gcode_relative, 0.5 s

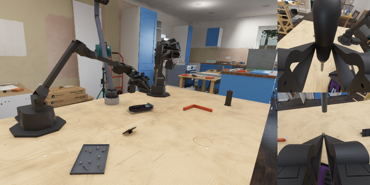R 301 19 144, 87 -7 -48, -9 -100 -1, 2. L 359 9 325, 5 -94 -34, -99 -8 8, 32. Camera 836 -689 337, -64 74 -23, 75 66 4

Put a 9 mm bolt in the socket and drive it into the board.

T1 G91 G1 X24.9 Y0.7 Z-2.5 A-0.2 B-0.1 C0.3 S0.0
T2 G91 G1 X0.0 Y0.0 Z0.0 A0.0 B0.0 C0.0 S27.1
